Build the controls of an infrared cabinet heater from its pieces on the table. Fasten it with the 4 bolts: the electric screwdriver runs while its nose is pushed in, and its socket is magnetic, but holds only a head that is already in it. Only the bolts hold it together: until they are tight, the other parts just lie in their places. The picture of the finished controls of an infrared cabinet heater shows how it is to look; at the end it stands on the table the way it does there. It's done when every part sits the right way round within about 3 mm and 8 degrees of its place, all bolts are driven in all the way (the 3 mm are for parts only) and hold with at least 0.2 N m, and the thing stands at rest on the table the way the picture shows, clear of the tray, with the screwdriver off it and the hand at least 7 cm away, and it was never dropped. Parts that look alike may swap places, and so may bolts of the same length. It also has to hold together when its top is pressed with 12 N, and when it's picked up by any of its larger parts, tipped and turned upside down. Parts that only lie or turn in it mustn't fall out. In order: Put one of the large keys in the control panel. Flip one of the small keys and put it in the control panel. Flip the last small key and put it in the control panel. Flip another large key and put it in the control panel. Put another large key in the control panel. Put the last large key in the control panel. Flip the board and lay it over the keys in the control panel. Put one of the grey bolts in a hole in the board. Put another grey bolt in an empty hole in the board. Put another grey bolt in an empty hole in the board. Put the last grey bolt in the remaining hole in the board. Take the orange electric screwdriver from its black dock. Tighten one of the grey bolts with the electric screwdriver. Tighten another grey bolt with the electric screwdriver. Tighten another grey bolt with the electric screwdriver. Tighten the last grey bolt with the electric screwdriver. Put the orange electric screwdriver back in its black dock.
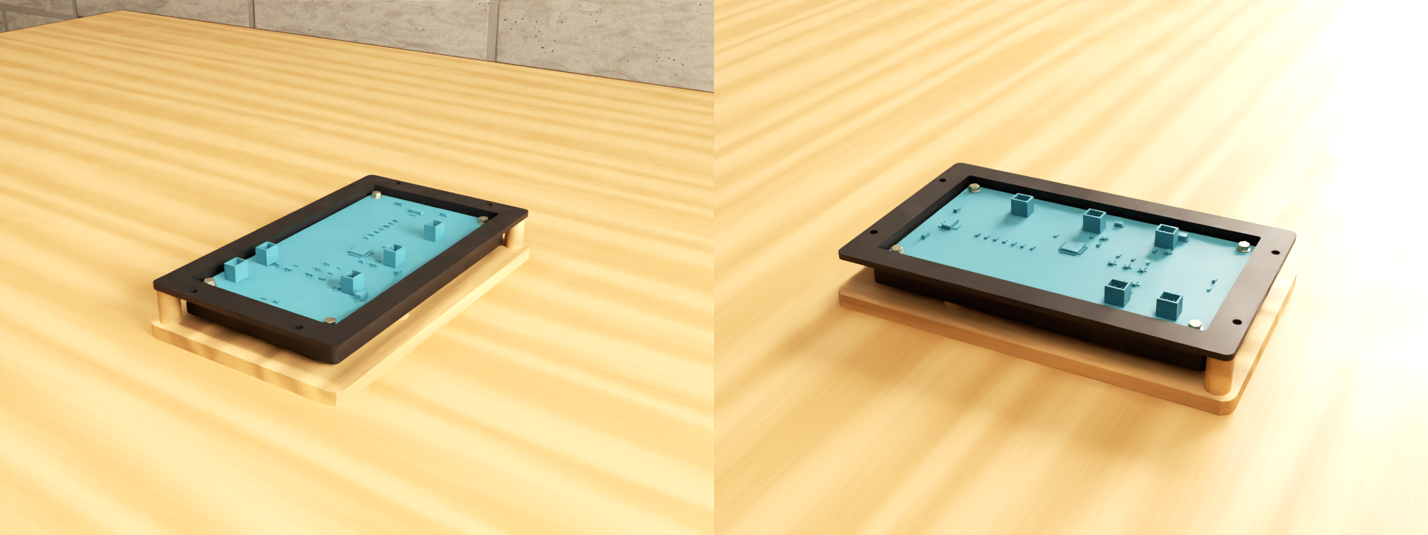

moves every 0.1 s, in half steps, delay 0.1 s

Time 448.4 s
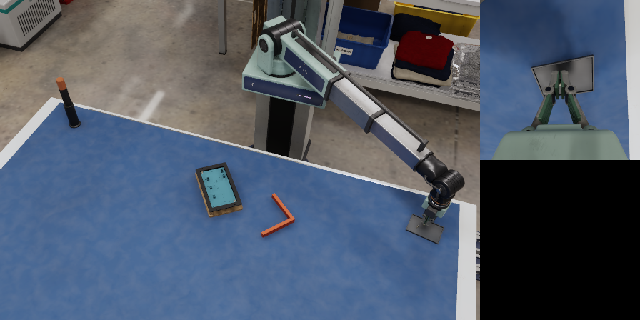C549 R674838474504599509574503433002e656779491

R517518488
R504514496
R500508500500500500514
R500502500500500500507
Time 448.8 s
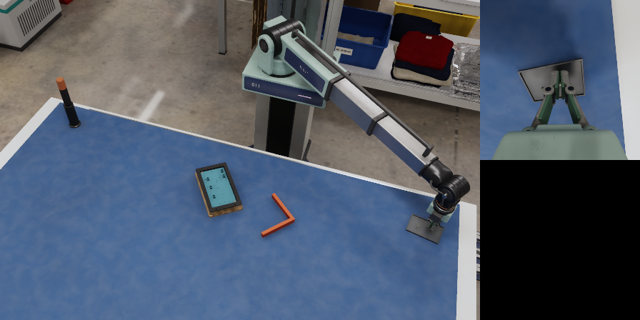C549 R677841472505599509574503433002e660781488

hold
hold
hold
hold
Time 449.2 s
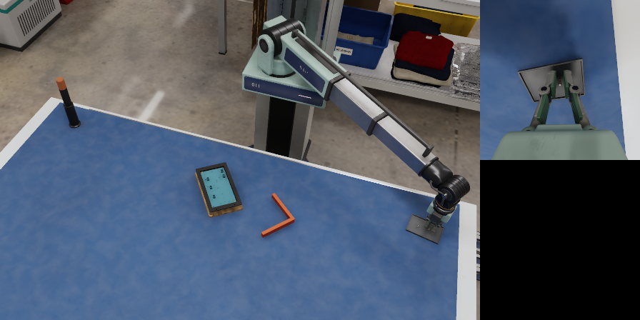C549 R677841472505599509574503433013e660782488

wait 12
R498494500
R496484500
R486468501500506500500
R476460504498512500500
R463468510498522498500
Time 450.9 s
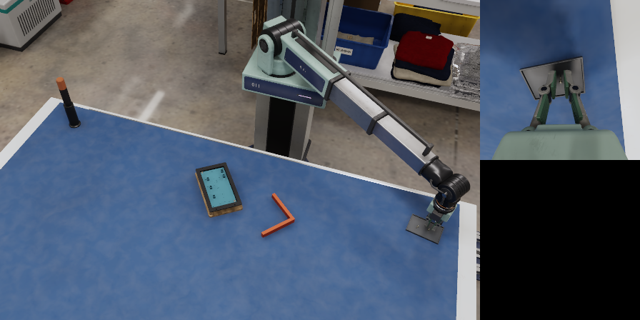C549 R677840472505599509574503433013e660780488

R454482513498526498515
R458494514498524498500
R469500511498518498500
R483502506500512500500
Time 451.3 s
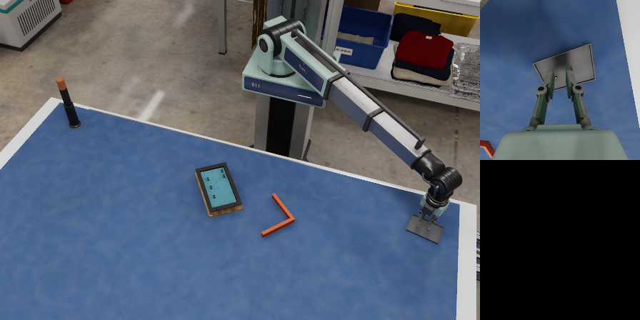C549 R670835474507600507564501423030e652776491

R492502503500506500500
hold
hold
hold
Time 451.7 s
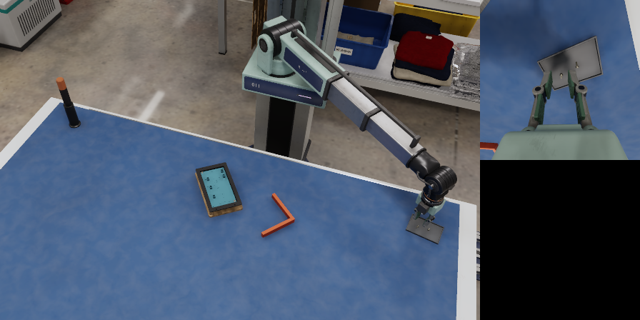C549 R668835475507600507560501420028e650776493

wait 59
R502504500500498500484
R504520498498494502500
R506534499498492504500
R504536498498492504500
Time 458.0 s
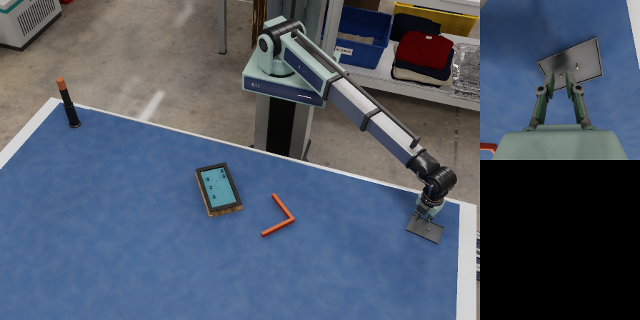C549 R668837475507600506562501421010e650777493

R502528498
R500516500
R500508500
R500506500
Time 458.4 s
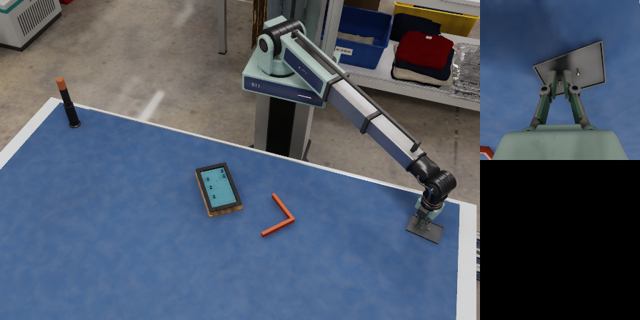C549 R668841475505600506564501423012e652781493

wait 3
R500504500
R500504500500500500494
R500504500500500500494
R500504500500500500494
hold
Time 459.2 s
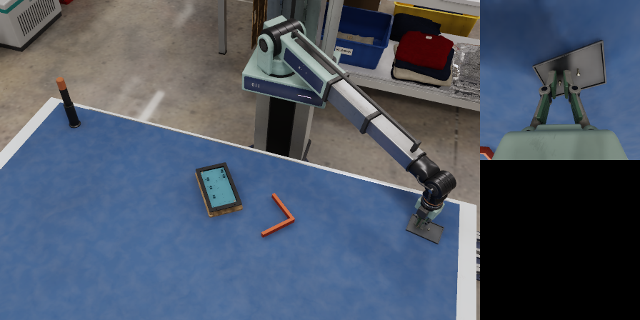C549 R668841475505600505564501423006e652782493

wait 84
R500498500
R498484500
R488462499502502498500
R466440501505506494500
R437434504509510489500
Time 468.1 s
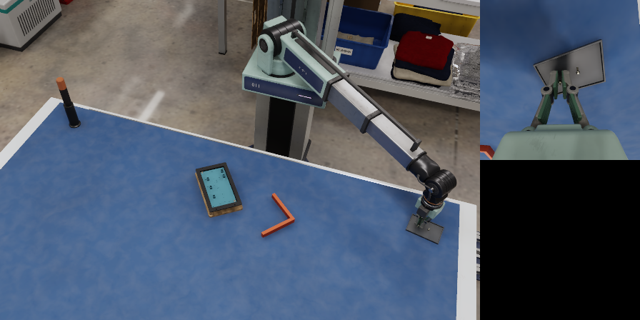C549 R668840475505600505564501423006e651780493

R407444509514516485500
R385458508516518482500
R371472507516520480500
R365482504514522477500
